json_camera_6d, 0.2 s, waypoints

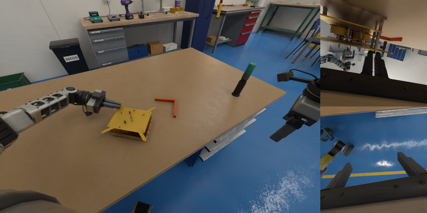R 382 63 373, 0 70 71, 78 -45 44, 108. L -209 -4 594, 95 23 22, 0 -71 71, 6. Base. Head 14 45. Camera 503, 0 -71 -71
{"right": {"position": [0.382, 0.063, 0.373], "rotation": [-0.628, -0.552, 0.548, 0.778, -0.446, 0.443], "gripper": 0.108}, "left": {"position": [-0.209, -0.004, 0.594], "rotation": [-0.319, 0.671, 0.670, 0.002, -0.706, 0.708], "gripper": 0.006}, "base": [0.000, 0.000, 0.000], "head": [0.239, 0.786]}

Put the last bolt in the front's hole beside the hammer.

{"right": {"position": [0.382, 0.062, 0.373], "rotation": [-0.628, -0.552, 0.548, 0.778, -0.446, 0.443], "gripper": 0.108}, "left": {"position": [-0.210, -0.004, 0.594], "rotation": [-0.319, 0.659, 0.681, 0.005, -0.717, 0.697], "gripper": 0.000}, "base": [-0.001, 0.000, 0.000], "head": [0.238, 0.786]}
